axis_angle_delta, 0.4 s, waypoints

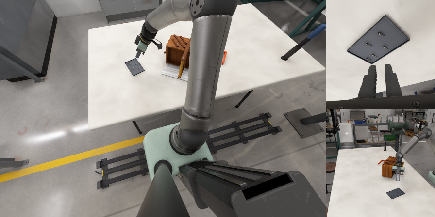R 613 123 120, 21 47 -86, -91 41 0, 13. Base. Camera -11 134 623, 39 -11 -91, -28 -96 0

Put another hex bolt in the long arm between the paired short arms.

position: 1.0 4.1 -3.7; rotation: 0.30 -0.06 0.95 26.1
base: 0.0 0.0 0.0
